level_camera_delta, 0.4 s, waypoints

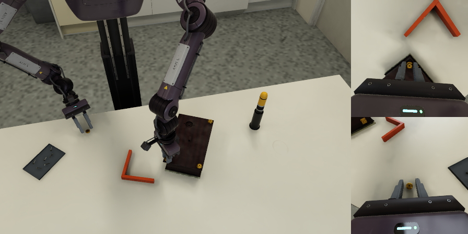R -404 1073 830, 42 71 -57, -81 0 -59, 32. L -40 1007 636, -1 100 -2, -52 1 85, 19. Base. Camera 1100, -1 77 64, 100 1 0

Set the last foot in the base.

R500510502 L500501500500500500481 B500500500
